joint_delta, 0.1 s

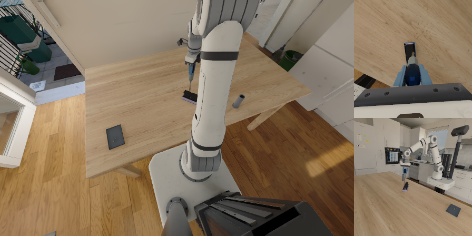R joints 20 22 103 -1 54 -60, 544 -179 1006, 2 -2 -100, 66 -75 3, 29. Torso joints 481. Base. Camera -13 126 1497, 48 -18 -86, -35 -94 0

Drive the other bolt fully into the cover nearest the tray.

R523524469507516473472
